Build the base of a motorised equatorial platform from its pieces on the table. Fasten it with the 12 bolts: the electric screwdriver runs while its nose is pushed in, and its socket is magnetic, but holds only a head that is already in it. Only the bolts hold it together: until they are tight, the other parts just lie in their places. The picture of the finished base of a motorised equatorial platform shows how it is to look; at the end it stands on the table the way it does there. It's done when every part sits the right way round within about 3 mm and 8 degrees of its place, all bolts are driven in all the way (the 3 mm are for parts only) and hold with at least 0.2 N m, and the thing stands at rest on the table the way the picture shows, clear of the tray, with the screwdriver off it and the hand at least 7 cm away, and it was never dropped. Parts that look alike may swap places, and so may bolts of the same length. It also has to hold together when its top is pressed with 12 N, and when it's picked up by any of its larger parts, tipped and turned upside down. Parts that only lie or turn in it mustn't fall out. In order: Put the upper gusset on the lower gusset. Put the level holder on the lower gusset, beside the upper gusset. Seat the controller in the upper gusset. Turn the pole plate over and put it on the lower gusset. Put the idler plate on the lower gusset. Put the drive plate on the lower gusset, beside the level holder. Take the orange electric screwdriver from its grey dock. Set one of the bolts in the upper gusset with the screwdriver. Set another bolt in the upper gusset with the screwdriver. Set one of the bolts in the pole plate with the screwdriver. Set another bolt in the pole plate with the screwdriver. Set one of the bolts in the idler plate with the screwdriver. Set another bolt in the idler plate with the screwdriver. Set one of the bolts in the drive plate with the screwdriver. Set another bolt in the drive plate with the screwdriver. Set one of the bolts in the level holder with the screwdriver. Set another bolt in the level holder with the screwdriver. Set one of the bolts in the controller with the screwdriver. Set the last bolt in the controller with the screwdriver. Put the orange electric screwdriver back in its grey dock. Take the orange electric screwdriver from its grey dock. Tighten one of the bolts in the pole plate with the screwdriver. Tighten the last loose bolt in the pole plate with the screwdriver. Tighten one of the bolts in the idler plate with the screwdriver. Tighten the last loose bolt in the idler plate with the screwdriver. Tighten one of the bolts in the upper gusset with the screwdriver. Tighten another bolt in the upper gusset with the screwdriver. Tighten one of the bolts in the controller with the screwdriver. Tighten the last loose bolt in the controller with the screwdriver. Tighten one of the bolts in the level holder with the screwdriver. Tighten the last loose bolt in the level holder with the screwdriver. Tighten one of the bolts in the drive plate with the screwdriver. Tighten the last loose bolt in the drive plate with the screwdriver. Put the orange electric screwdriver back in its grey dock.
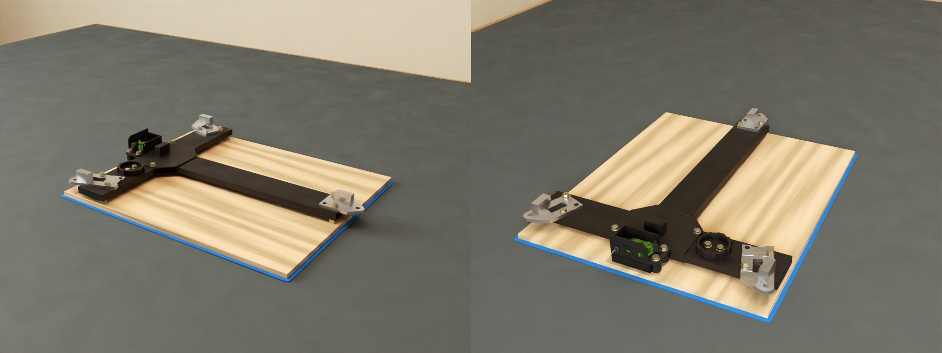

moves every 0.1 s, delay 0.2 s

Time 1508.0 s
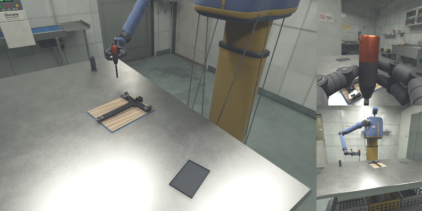C533 R430613577511495401401501489029t500471676i515523678m485523678e487523707

B500458499
B500458499
B500460499
B499462500
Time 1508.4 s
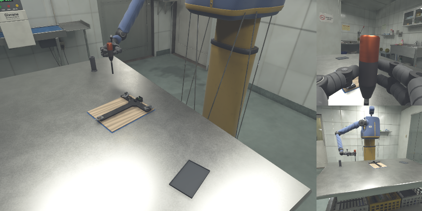C533 R419613592510495401401501489029t500471676i515523678m485523678e477523723

B499463500
B500464499
B500466499
B500468500
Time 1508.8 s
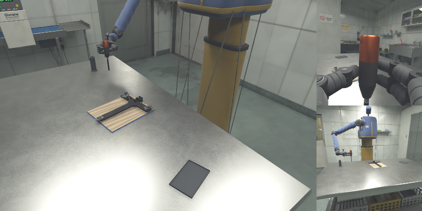C533 R410613607510495401401501490029t500471676i515523678m485523678e468523737

B500470500
B500473500
B500476500
B500478499
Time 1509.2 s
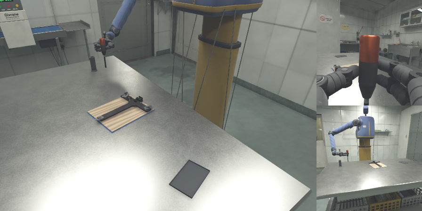C533 R401613620510495401401501490029t500471676i515523678m485523678e459523752

B500481499
B500484500
B500486500
B500489500
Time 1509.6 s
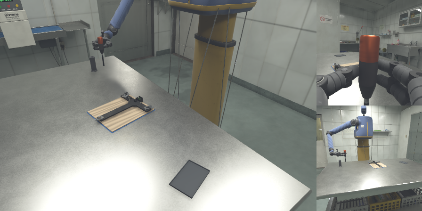C533 R397613627510495401401501490029t500471676i515523678m485523678e455523758

B500493500
B500496500
hold
hold
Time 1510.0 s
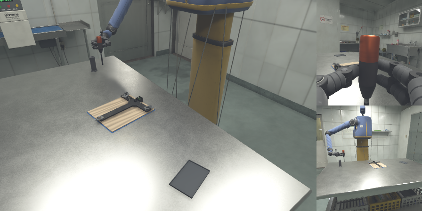C533 R394613632510495401401501490029t500471676i515523678m485523678e452523761

hold
hold
hold
hold
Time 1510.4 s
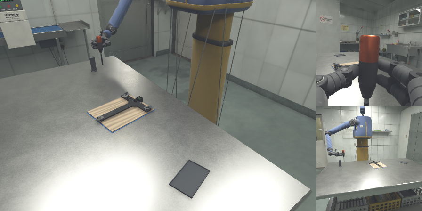C533 R394613632510495401401501490029t500471676i515523678m485523678e452523762

hold
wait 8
R502496500
R502492500
R501488500
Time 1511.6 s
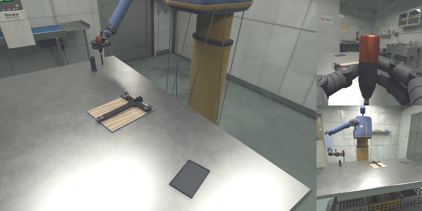C533 R394613632510495401401501490029t500471676i515523678m485523678e452523762

R501484500
R501479500
R501474500
R500472501
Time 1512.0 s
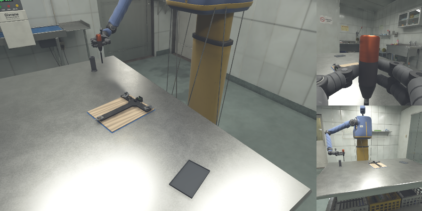C533 R394609632510495401401501490029t500471676i515523678m485523678e452520763

R498473502500501500500
R496477504500503500500
R493482505500505500500
R490487508500506500500
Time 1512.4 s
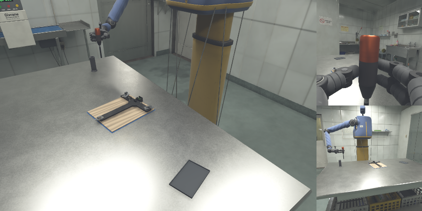C533 R393597633509496400400501491029t500471676i515523678m485523678e451509768

R487493510500507500500
R485497512500509500500
R484497512499510501500e506504502
R485498512499509501500
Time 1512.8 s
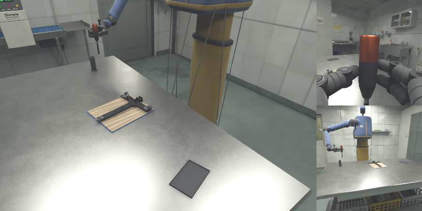C533 R387593637499497400400501501029t500472676i515523678m485523678e453506770

R485498511499509500500
R487499510499508500500
R489499508499507500500
R493499506499505500500
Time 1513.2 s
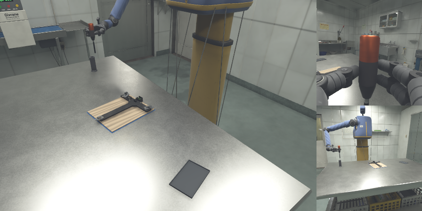C533 R379593642486496401401501514029t500472676i515523678m485523678e455506771

R496498503499504500500
hold
R501498500
hold
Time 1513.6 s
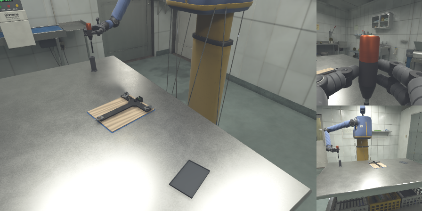C533 R376594645479495402402501521029t500472676i515523678m485523678e456508771

hold
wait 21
R501498497
R501499493
R501501489
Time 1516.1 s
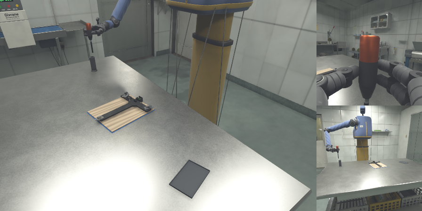C533 R376594645479495402402501521029t500472676i515523678m485523678e456508771

R500503485
R500506486
R501507490
R502508495501500501500
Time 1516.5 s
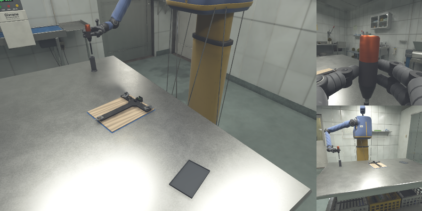C533 R375596639479494402402501521029t500472676i515523678m485523678e457513769

R502509498
R501512500
R501516500
R501518500
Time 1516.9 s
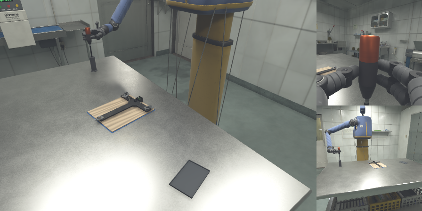C533 R375602638479495402402500521029t500472676i515523678m485523678e458518768

R502520500
R502521500
R502522499
R501521499e502521489
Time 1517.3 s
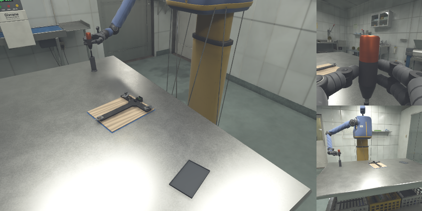C533 R375610638479495402402500521029t500472676i515523678m485523678e459524766

R500521500
R500517500
R501510499
R502504499
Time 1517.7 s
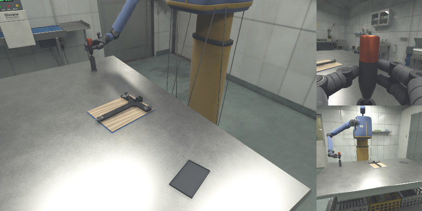C533 R375620638479495402402500521029t500472676i515523678m485523678e460533761

hold
hold
hold
hold
hold
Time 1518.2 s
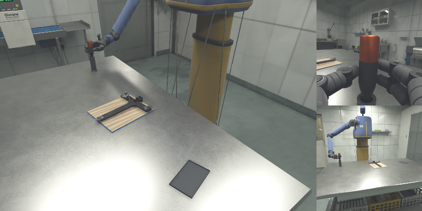C533 R375623637479495402402500521029t500472676i515523678m485523678e461536760

R501498500
R501500500
R501502500
R502503500
R502503500
R502502499
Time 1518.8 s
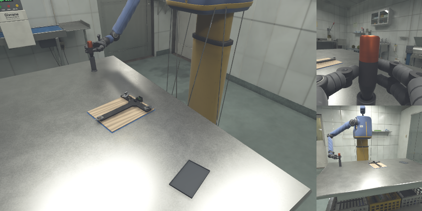C533 R375624638479495402402500521029t500472676i515523678m485523678e461537759

R501502499
R501501500
R501501500
R501501500
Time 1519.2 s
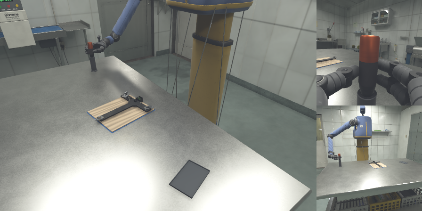C533 R375626638479495402402500521029t500472676i515523678m485523678e462538759

R501501500
hold
R501498500
R501497500
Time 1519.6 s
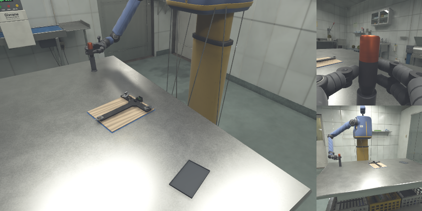C533 R375626637479495402402500521029t500471676i515523678m485523678e462539758

hold
hold
hold
hold
hold
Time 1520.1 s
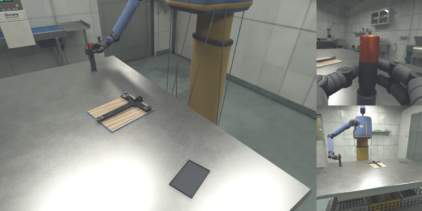C533 R375626637479495402402500521029t500471676i515523678m485523678e462539758

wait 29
Rt500516494i500487495m500487495
Rt500510499i500495499m500494499
Rt500486507i500514504m500513504
Rt500456506i500539506m500539506
Rt500449503i500560501m500560501
Rt500455495i500545498m500553496
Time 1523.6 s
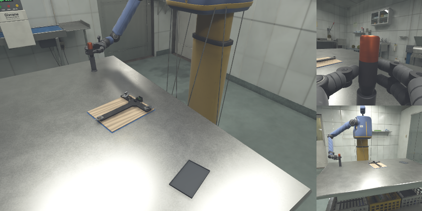C533 R375626638479495402402500521033t500470678i515525679m485525679e462539758

Rt500474494i500527495m500532494
Rt500486495i500515496m500514496
Rt500494498
Rt500497499
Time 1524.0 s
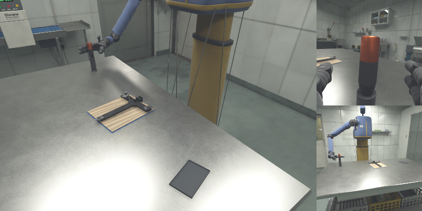C533 R375626638479495402402500521150t500412678i515582680m485587679e462539758

hold
hold
hold
R502498500t500504500i500497500m500497500
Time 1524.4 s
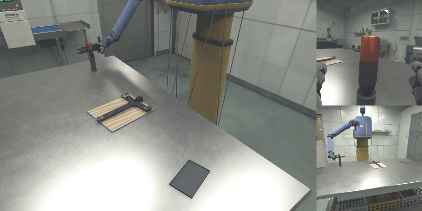C533 R375626638479495402402500521152t500407677i515590678m485590678e462539758

R502497500502499500500t500512500i500489500m500488500
R501497500504497500500t500512500i500489500
R499496500507493500500t500510499i500490499m500490499
R499496500510489500500t500508499i500490499m500490499
R499496500514486501500t500507500i500489500m500489500e469466499
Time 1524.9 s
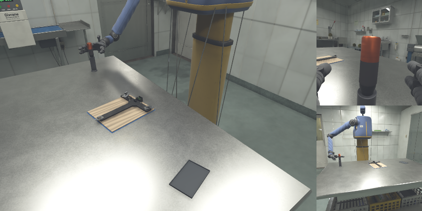C533 R375626638481498402402500519140t500418677i515580679m485580679e460536759

R499497499517484501500t500506500i500488500m500488500e468464498
R499496499517484501500t500506500i500488500m500488500e470468494
R499495500516484501500t500507500i500489500m500488500e472475491
R500495500516485502500t500508500i500488500m500488500e474481488
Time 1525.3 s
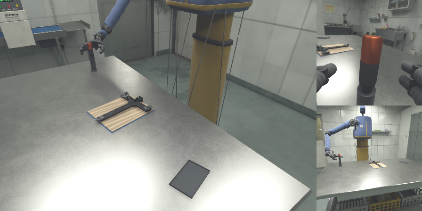C533 R374626637499516401400497500118t500427677i515568678m485568678e448522759

R499496499515485503500t500508500i500488500m500488500e475487485
R500496499515485503500t500509500i500488498m500488497e475493482
R499496498515484504500t500509500i500488492m500488492e475497479
R500495497515483506500t500510500i500495497m500494496e475501475
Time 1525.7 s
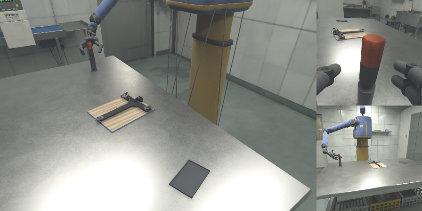C533 R374626637521539410403497476092t500437677i515551678m485551678e436513754

R501496497516482506500t500509500i500495494m500496494e475506472
R501496496516481508500t500510497i500498496e475510468
R501496496516479509500t500512490i500495493m500496493e476511467
R501496496516479511500t500512485i500496492m500496492
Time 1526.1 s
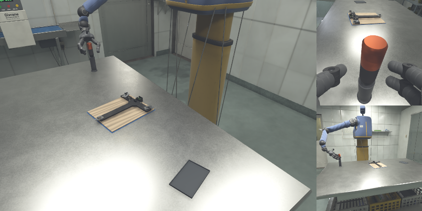C533 R374626637534557425410496456073t500447677i515543673m485542672e429512748

R502496495516479512500t500509486i500496493m500495493
R503496495515479513500t500502495i500497494m500497495
R502497496513479514500t500500499
R502498496512479515500t500500499e482490481
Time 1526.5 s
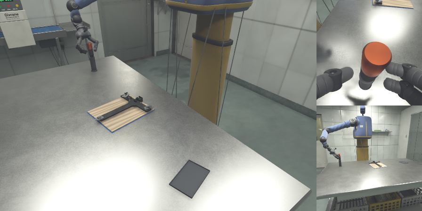C533 R374626636541579455430496429050t500463661i515536663m485535662e418513736

R503498496511479516500t500502497e482482485
R504497497509480517500t500501502i500499499m500499499e487483490
R505498498508480517500t500502503i500497499m500497499
R504498498506481517500t500500501i500501500m500501500
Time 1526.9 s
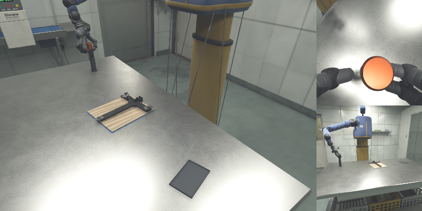C533 R374626636534591477453496412049t500463660i515534660m485534660e413508731

R504499498505482517500t500501496i500501500m500501500
R504499498504484515500t500500496
R503499498503487511500t500500498
R503499499502492508500
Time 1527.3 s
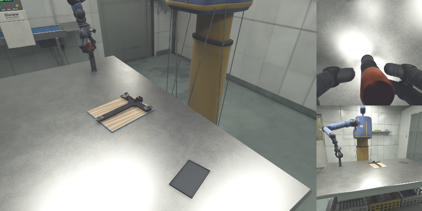C533 R375626636513599493481496402047t500464661i515534660m485534660e412505731

R503499499501495505500
hold
hold
R501498500
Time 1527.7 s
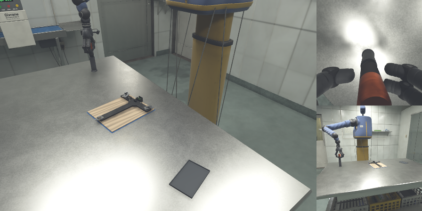C533 R375627635501600498496498400048t500464659i515534660m485534660e412505732

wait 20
Rt500502500i500498500m500498500
R501502500501500500500
R502505500t500504499i500496499m500496499
R502510499502500500500t500507497i500494498m500494498
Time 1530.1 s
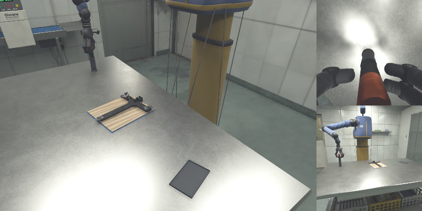C533 R375627636501600498496498400046t500465659i515534660m485534660e413505732

R502514499503500499500t500499500i500500501m500500501
R501514500t500498501m500502501
R500511501501500500500
R501507500
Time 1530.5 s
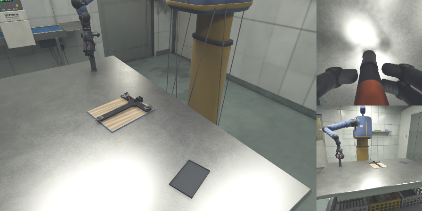C533 R375632635502600501496501400039t500468657i515530659m485530660e411508729

R502504499
R502501499
hold
R501499500t500504500i500496500m500497500
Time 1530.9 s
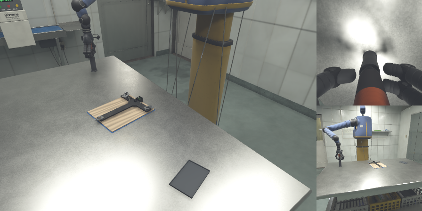C533 R375636636502600501496501400043t500467658i515532660m485532660e411510728

Rt500506500i500495500m500495500
Ri500495500
Rt500504500i500495500m500495500
Ri500495500m500495500
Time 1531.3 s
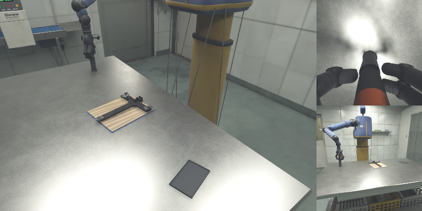C533 R375636636502600501496501400034t500472658i515528660m485529660e411510728

Rt500502500i500495500m500495500
Rt500502500i500495500m500495500
Rt500499499i500499499m500499499
Rt500503498i500496498m500496498
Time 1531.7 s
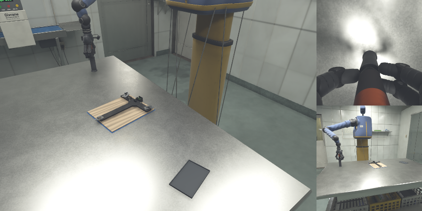C533 R375636636502600501496501400029t500473659i515524661m485525660e411510728

Rt500508496i500492496m500493496
Rt500512494i500489494m500490495
Rt500510495i500489495m500490495
Rt500511495i500487494m500488495
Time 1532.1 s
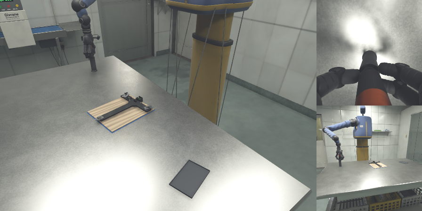C533 R375636636502600501496501400027t500475657i515524660m485525660e411510728

hold
hold
hold
Rm500488495
hold
Rt500511496
hold
hold
hold
hold
hold
hold
hold
hold
hold
hold
hold
hold
hold
Rm500487494
hold
hold
Rt500510496
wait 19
Rt500510497
hold
hold
Ri500487493
hold
hold
hold
hold
R502497500
R502493500e497496498
R501487500m500487493
R501478498t500511495i500489496m500491496
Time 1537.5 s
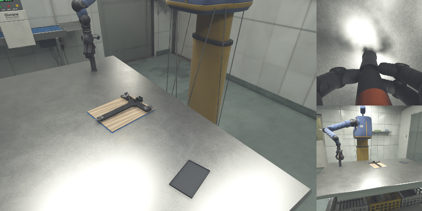C533 R375636636502600501496501400025t500475658i515522659m485525661e411509728

R501470498m500492497
R500466498
R499465499e496482502
R500464499e494477501
